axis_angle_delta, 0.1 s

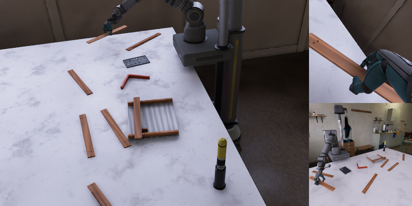R 579 -308 831, 22 13 -97, 51 -86 0, 17, tips 14 18 91, 14 58 92, 6 37 53. Base. Camera 559 1836 1802, -10 -80 -59, -98 17 -6

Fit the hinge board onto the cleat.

position: 0.0 0.0 1.7; gripper: 0.2; thumb: 0.0 1.1 -0.5; index: 0.2 -1.2 -0.5; middle: 0.0 0.0 0.0
base: 0.0 0.0 0.0
